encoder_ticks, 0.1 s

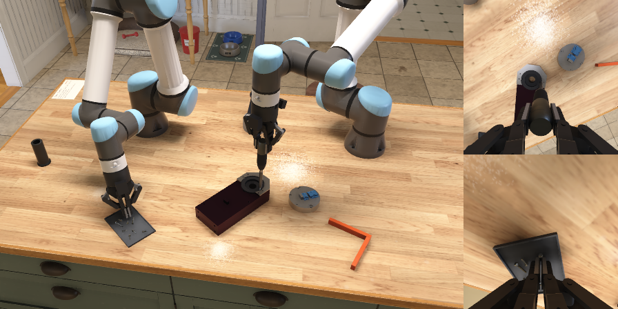R joints -13 13 135 159 78 -47, 538 -340 32, 22 16 -96, -58 81 0, 2. L joints 30 0 107 107 90 0, 403 64 238, 0 -1 -100, 50 87 0, 30. Camera 1408 142 1025, -76 -13 -64, -16 99 -1
1901,2200,3580,3855,2935,1508,2,2392,2046,3260,3260,3070,2051,30

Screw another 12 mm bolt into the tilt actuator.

1901,2180,3575,3829,2935,1508,0,2393,2048,3257,3258,3071,2052,0
